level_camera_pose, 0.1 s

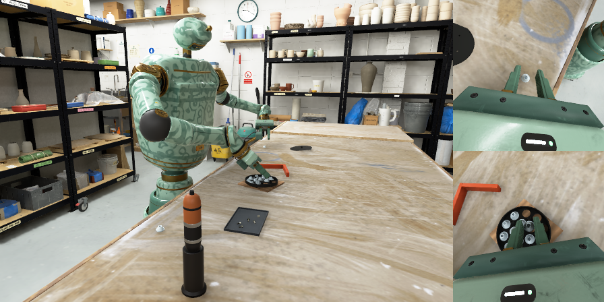R 147 337 1072, 68 71 19, 27 0 -96, 22. L 235 324 1759, -1 71 -71, -100 0 2, 32. Base. Camera 385, 0 23 97, 100 0 0
R537584518568571519527500404022 L559581690499571429400500502032 B500500500

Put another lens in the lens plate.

R537587518568571519527500404017
